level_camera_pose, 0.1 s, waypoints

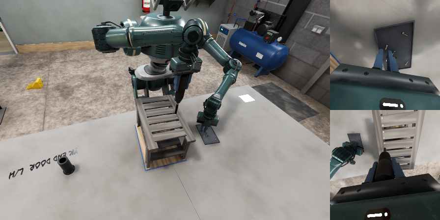R 104 367 533, 0 100 0, -91 0 -42, 37. L 300 705 596, 1 100 0, 98 -1 -19, 12. Base. Camera 735, 7 69 72, 99 -10 0
R526592383500600500409500458037 L575676399501600500598499481012 B500500500

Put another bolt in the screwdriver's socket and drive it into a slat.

R526593383500600500409500458000 L575676399501600499598499482012
